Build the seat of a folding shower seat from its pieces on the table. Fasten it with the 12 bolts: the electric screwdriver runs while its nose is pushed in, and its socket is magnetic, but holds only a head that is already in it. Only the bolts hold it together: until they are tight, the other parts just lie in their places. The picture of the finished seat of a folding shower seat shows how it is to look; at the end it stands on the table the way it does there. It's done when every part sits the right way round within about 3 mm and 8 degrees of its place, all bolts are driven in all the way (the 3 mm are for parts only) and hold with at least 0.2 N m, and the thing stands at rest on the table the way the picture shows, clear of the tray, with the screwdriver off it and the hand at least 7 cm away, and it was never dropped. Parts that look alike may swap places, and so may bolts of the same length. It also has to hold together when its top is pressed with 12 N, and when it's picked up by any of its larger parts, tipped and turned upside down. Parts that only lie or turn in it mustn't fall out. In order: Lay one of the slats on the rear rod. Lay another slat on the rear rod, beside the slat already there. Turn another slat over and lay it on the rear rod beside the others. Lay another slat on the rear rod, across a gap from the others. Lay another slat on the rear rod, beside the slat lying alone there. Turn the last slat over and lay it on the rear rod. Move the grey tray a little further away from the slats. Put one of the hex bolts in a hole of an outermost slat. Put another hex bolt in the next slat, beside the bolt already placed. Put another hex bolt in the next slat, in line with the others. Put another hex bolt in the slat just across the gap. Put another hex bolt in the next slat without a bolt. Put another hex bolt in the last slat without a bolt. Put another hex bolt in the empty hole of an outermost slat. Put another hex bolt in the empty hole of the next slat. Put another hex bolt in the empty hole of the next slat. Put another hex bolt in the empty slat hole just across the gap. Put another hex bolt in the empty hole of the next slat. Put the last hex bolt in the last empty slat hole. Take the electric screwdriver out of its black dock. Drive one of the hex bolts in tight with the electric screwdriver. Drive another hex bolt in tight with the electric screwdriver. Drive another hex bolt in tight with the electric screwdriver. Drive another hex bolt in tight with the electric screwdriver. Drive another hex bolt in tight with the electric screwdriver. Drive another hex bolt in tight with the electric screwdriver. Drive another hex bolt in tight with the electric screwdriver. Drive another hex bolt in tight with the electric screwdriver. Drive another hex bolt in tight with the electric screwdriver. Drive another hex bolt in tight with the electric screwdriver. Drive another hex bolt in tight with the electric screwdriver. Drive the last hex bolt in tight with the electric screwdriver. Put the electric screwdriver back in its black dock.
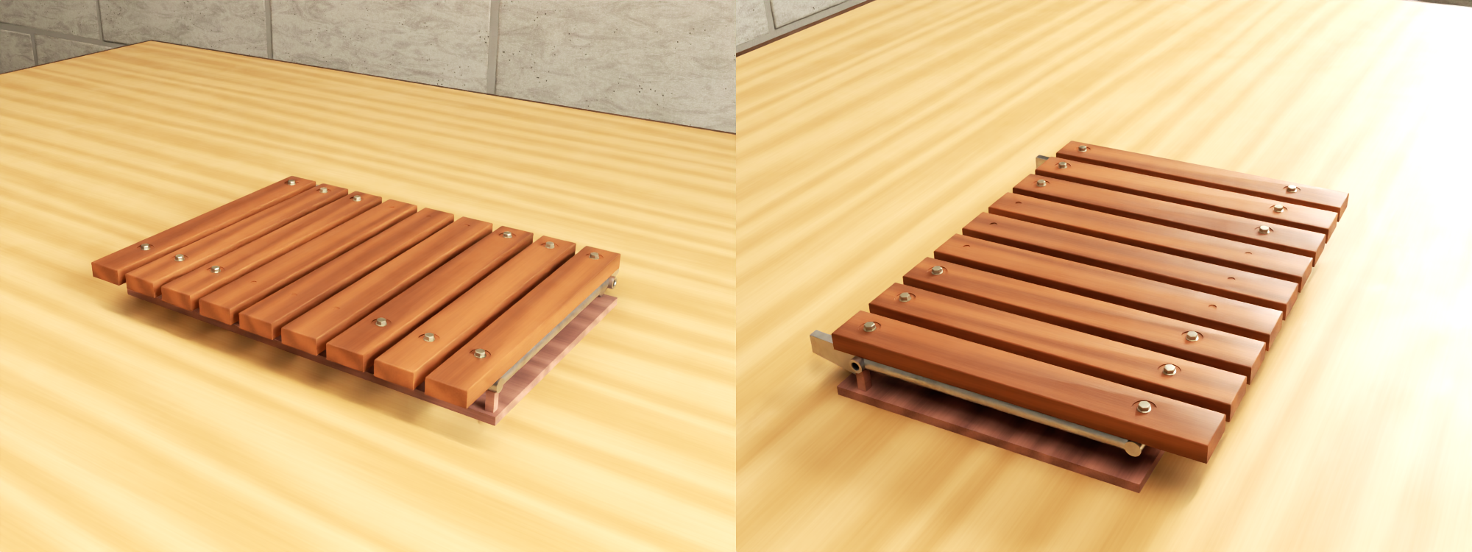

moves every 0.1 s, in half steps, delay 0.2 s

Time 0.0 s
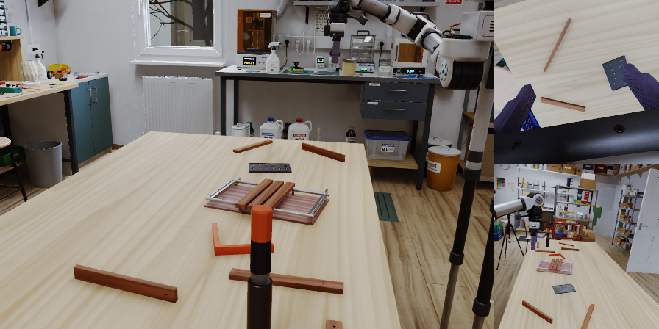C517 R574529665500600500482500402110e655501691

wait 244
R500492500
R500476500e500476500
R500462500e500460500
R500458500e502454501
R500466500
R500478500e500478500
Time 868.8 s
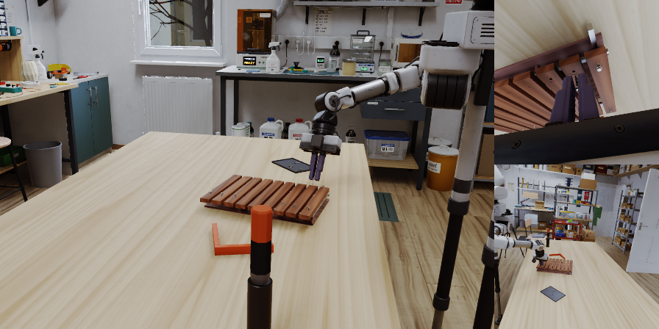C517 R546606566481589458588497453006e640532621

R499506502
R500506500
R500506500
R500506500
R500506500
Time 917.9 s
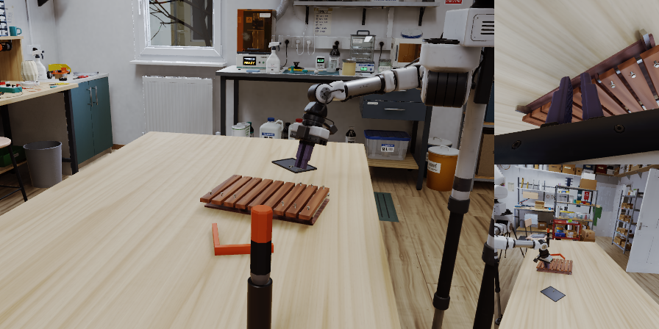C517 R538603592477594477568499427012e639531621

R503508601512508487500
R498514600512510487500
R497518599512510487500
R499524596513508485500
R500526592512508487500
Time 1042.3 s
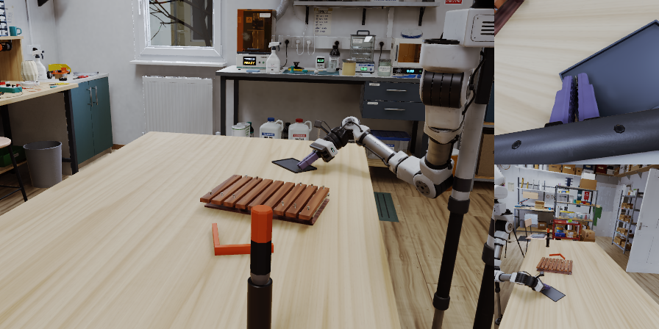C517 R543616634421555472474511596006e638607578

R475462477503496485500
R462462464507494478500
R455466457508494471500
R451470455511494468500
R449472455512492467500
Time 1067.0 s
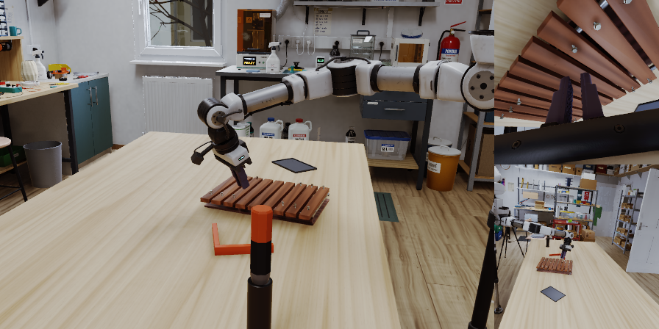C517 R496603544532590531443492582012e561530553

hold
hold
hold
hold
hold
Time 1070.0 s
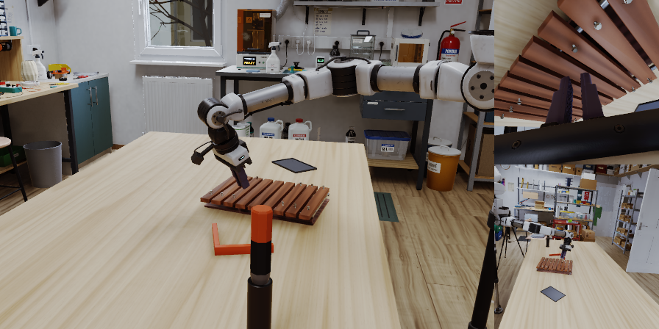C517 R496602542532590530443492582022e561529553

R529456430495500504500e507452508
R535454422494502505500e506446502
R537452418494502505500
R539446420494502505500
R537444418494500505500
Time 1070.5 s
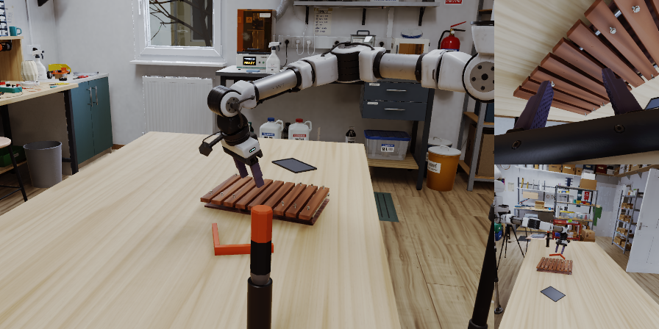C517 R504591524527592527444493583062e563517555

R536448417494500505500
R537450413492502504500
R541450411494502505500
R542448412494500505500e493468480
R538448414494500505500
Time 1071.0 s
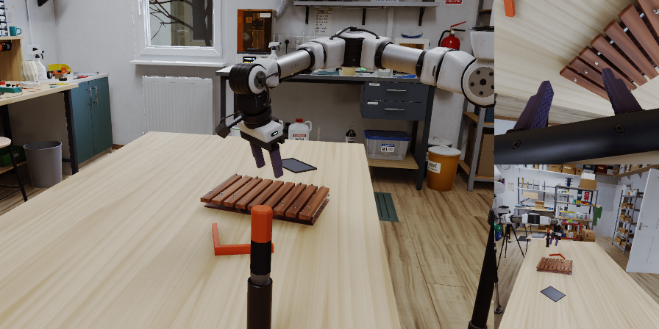C517 R515577501522595521445494583062e563510554

R534448416494500505500
R536448417494502505500
R537450416493502502500
R535450412493500502500
R532448412494500505500
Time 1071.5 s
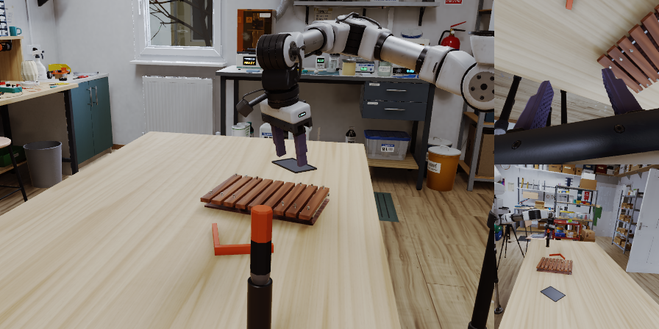C517 R525563478517597516446496584062e560501547

R534446416494500505500
R531446421494500505500e479480457
R525452422494500505500e473494456
R512464422494500505500
R493478421494500505500
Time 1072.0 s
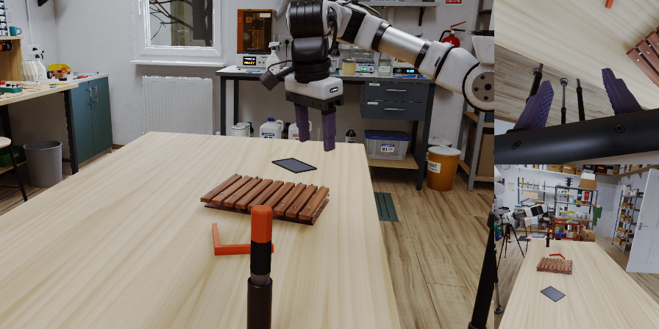C517 R533548455512599511446497584062e554496535

R471494417494500505500
R451510415494500505500
R442520413494500505500
R441524412495500506500
R441522412494500508500
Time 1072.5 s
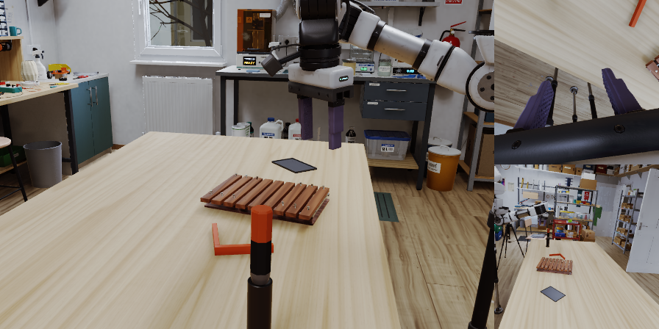C517 R524548433508600506446499584062e545496516

R438520412492500507500
R437518420494500505500
R442516428495500506500
R453514443495500506500
R467510461
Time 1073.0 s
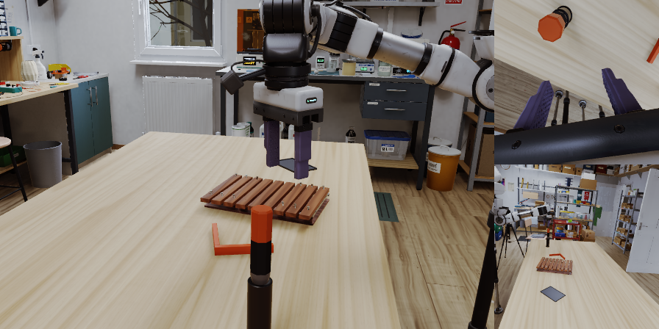C517 R508553411503600501446500584062e540500494

R481508479498500503500
R491504491
hold
hold
R500500500
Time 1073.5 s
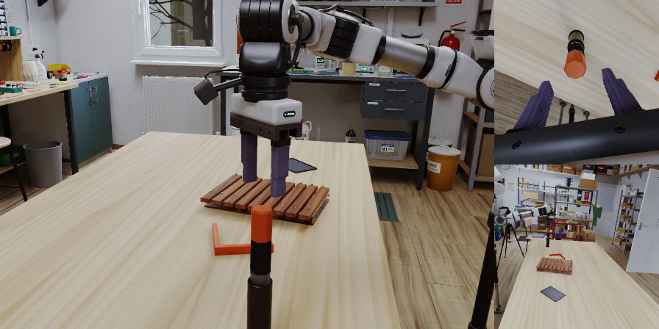C517 R504554405501600500446501584062e539502488

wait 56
R500504500500498500500
R501508498500492500500
R500514497500482500500
R501520496500476500500
R501532496500474500500
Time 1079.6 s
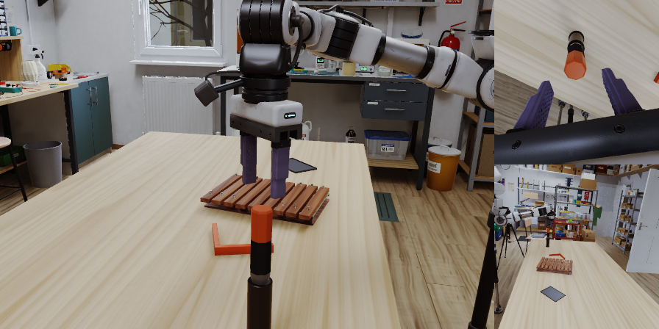C517 R504556404500600500441501580062e539503488

R500542497500474500486
R498550499500480500500
R501558498500488500500
R501564498
R501564498
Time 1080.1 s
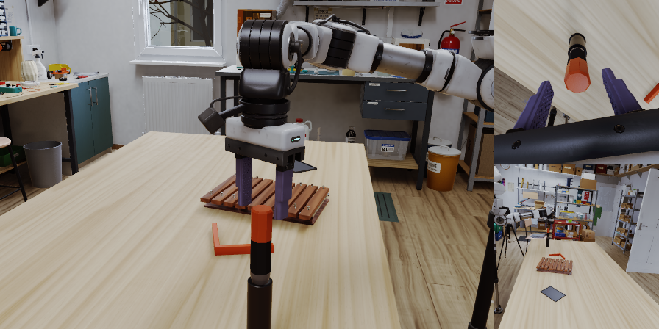C517 R504568404500600500426501567062e538509488

R502556501
R502546501
R500530503
R499516502
R500506500
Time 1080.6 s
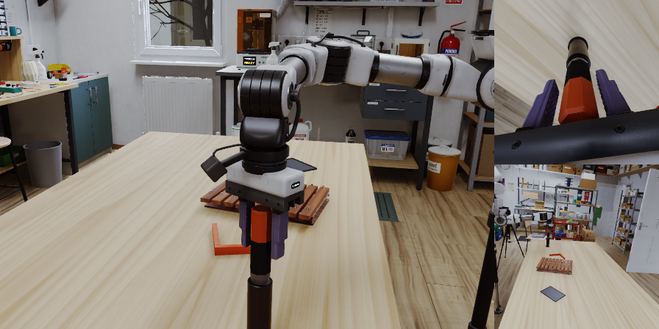C517 R504581404500600500426501567048e537516488

R500502500
hold
R500500500500500500460
R500500500500500500460
R500500500500500500460
hold
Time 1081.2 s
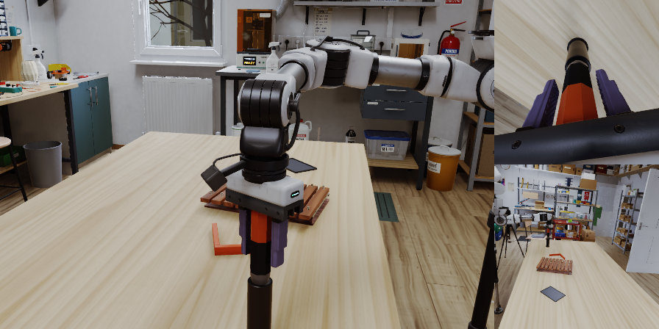C517 R504582404500600500426501567048e537516488

R500500500500500500463
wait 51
R502498497
R502492497
R501482498
R503468500
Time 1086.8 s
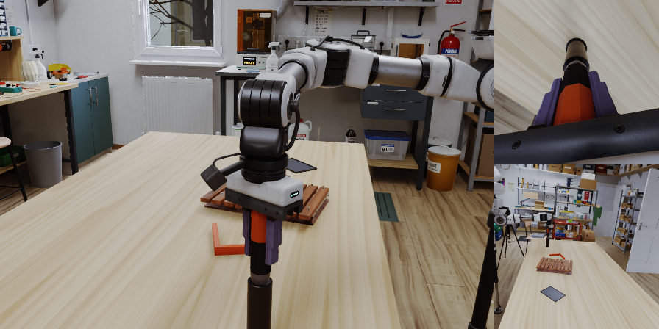C517 R504582404500600500426500567030e537516488

R499454502
R498442503
R498428503
R498416499
R500408497
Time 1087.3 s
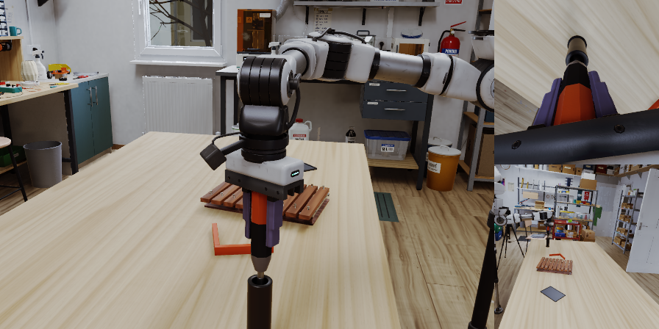C517 R504571404500600500426501567030e537510489

R502406497
R503408500
R503408502
R500412510
R498416516500498500500
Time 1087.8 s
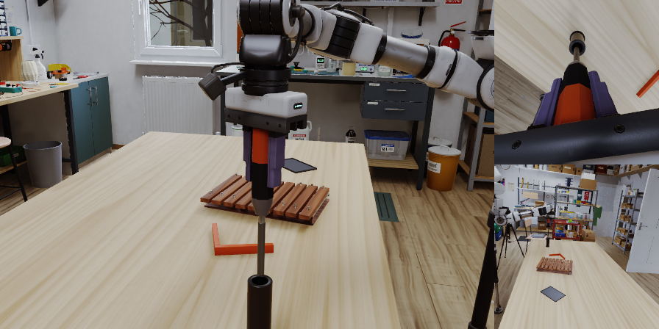C517 R504545404500600500426501567030e540498487

R496434532
R498460553500496500500
R499482576500496500500
R500498592500494500500e503506587
R503506601501494498500
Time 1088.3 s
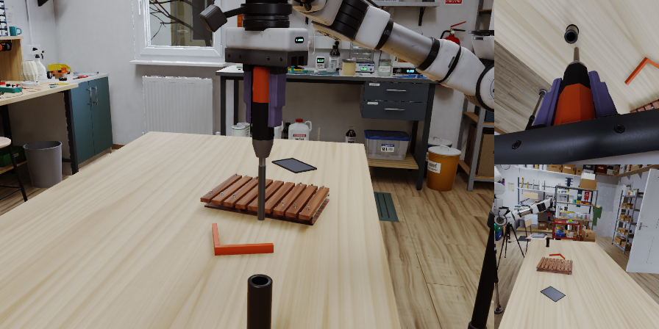C517 R503530416500600499424500565030e543491495

R504510607501494498500
R502508606500494500500
R499508603500494500500
R497510602501496498500
R499510603501496498500
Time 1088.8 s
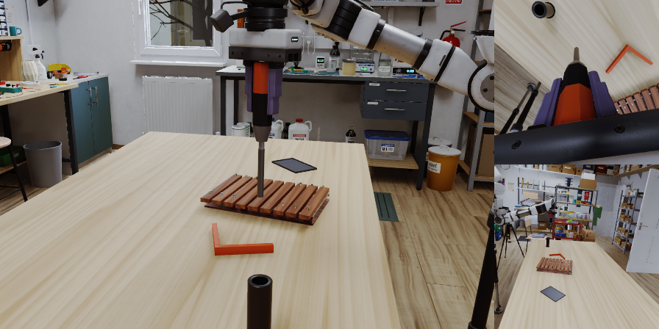C517 R504533444500600499420500561030e548494521

R500510604500494500500
R502512606500494500500
R502516606501494498500
R500516604501494498500
R502514603500494500500
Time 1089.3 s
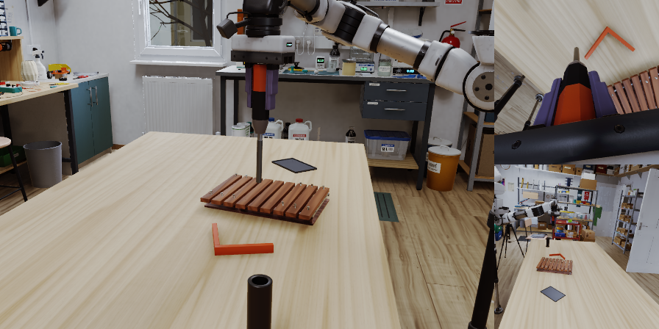C517 R504536469500600499418500557030e558498542

R504512602500494500500
R505510605500494500500e559492555
R505508605500494500500
R502508606500494500500
R499512603500494500500
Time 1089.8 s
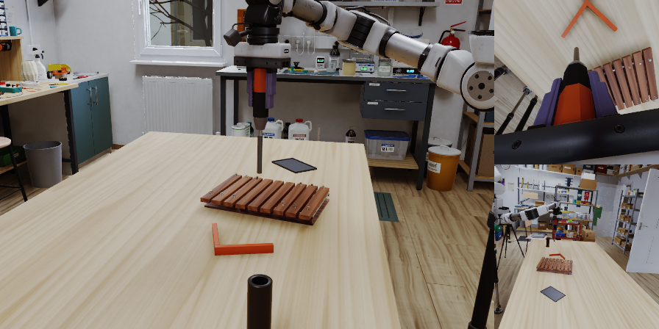C517 R505540500500600499414501552030e572500559

R500514602
R504514600501496498500
R503514601500494500500
R502516603500494500500
R500516604500494500500e541494518
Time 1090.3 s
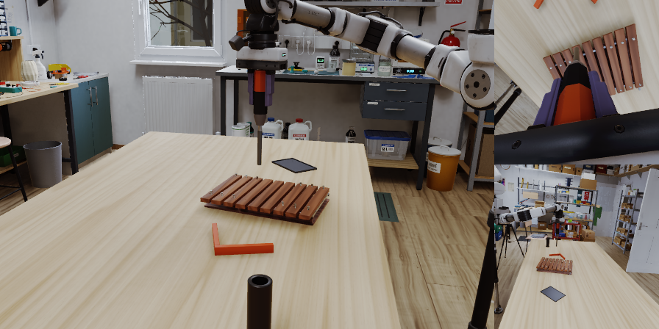C517 R505544525500600499412501548030e585505568

R501512607502494501500e539482514
R501508607502494501500
R503510604500494500500
R502514603500494500500
R502512603500494500500
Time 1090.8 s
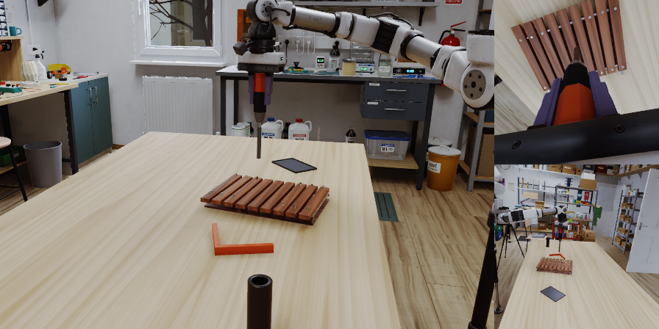C517 R506548554500600499409500542030e594505572

R500518594502496501500
R502530578502496501500
R500548554
R498562530
R496558512
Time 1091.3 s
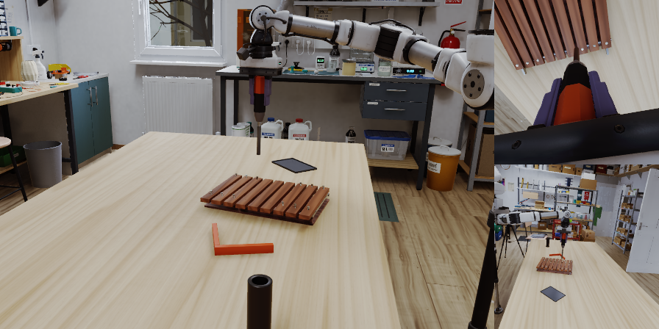C517 R506555578500600499408500538030e596510574

R499542502500498500500
R501522498
R501508498
hold
hold
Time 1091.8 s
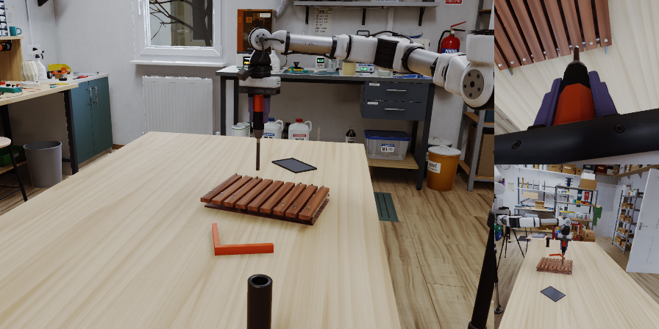C517 R506567581500600499407500537030e596515575

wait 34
R500498500
R498498499
R496500495
R496502492
R495504489
R495502489
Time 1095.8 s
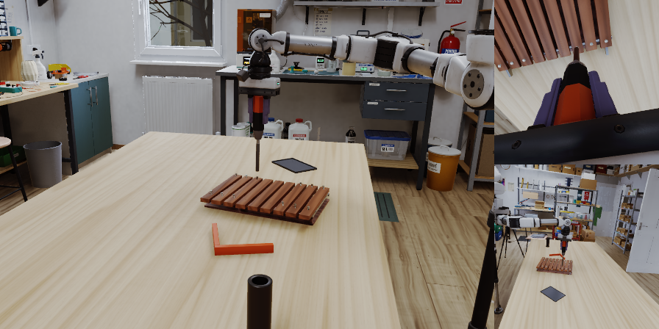C517 R505567580500600499407500537030e595516575

R495502489
R496500492
R498502493
R500504497
R501508498
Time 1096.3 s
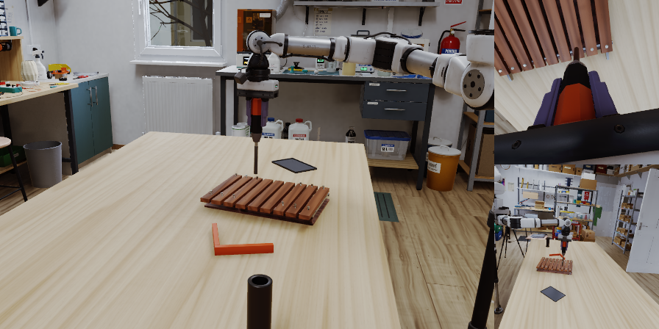C517 R504568578500600499407500537030e594516575

R501510498
R500510497
R498510499
R498508499
R500506500
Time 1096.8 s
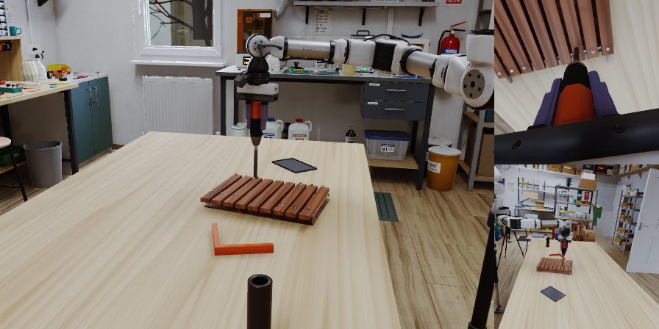C517 R504571577500600499407500537030e594518575

R500504500
R499504502
R499504502
hold
R502500501
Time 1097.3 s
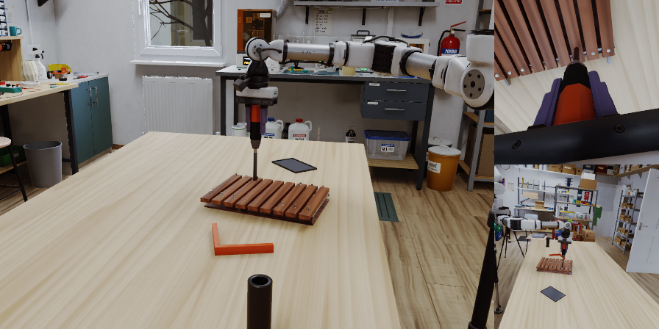C517 R504573577500600499407500537030e594519575

hold
hold
hold
hold
hold
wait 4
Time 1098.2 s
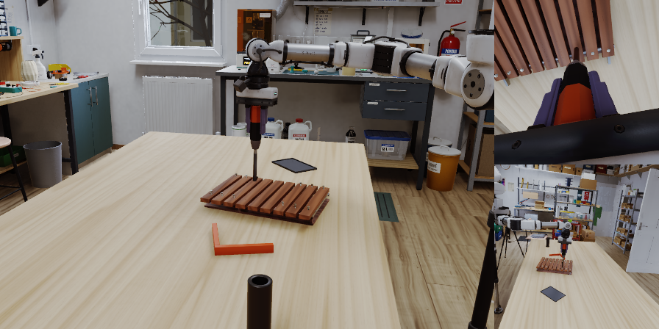C517 R504574577500600499407500537030e594519575

hold
hold
hold
hold
hold
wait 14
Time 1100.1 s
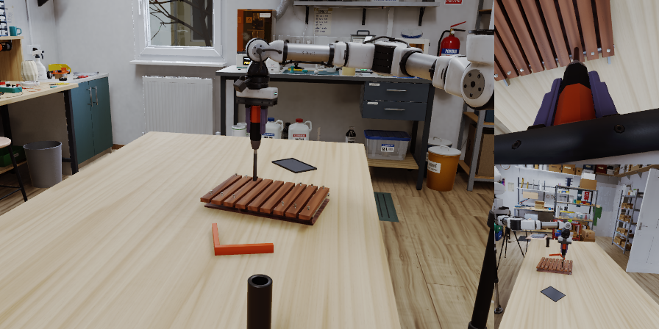C517 R504574577500600499407500537030e594519575

hold
hold
hold
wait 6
R500498503
R500494503
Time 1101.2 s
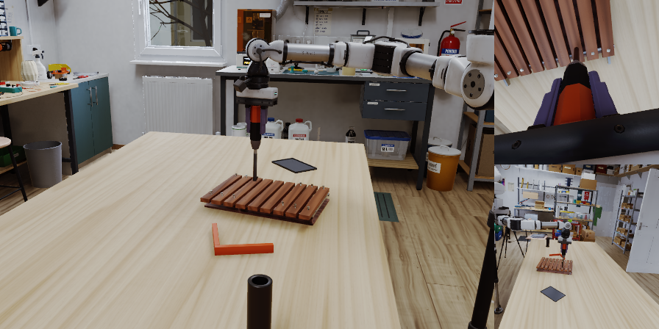C517 R504574577500600499407500537030e594519575

R502490501
R501486498
R500484500
R502484501
R502488504
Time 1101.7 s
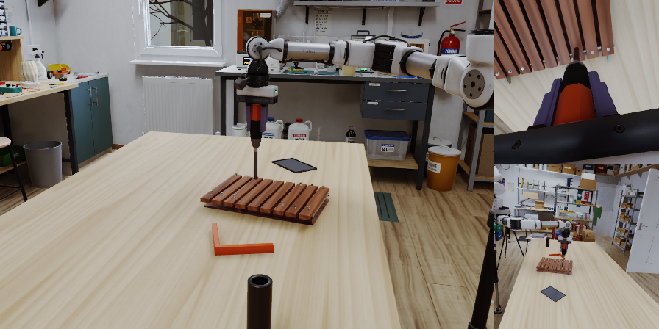C517 R504572578500600499407500537030e594517575

R502492507
R504494508
R507496508
R507496508
R504496508
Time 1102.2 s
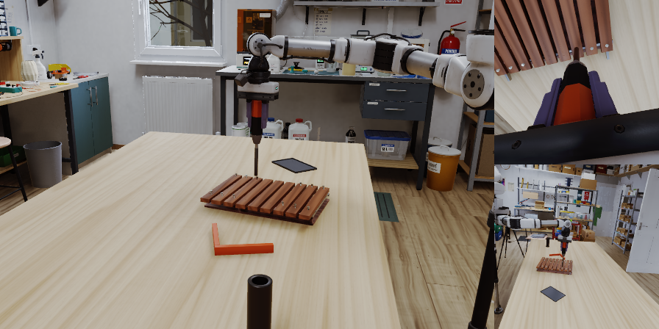C517 R505570579500600499407500537030e595517575

R502498507
R502502507
R502506504
R500508503
R502506501
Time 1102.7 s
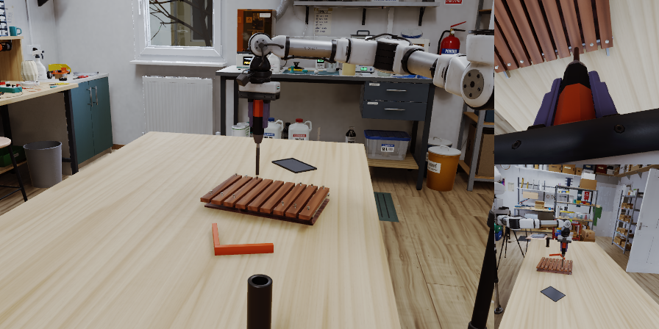C517 R506571581500600499407500537030e596517575

R502502501
hold
R499498502
R499498502501500498500
R500498500
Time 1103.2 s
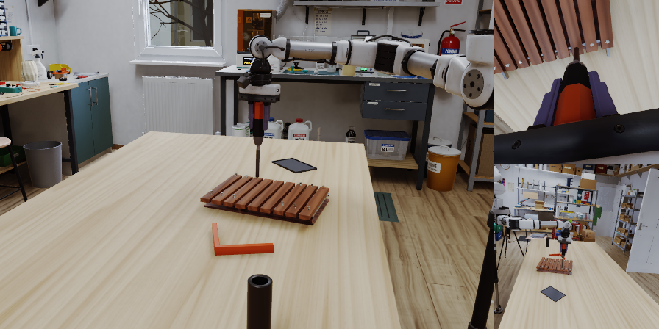C517 R506572581500600499407500537030e596518575

R501498498
R502498497
hold
hold
R500498503
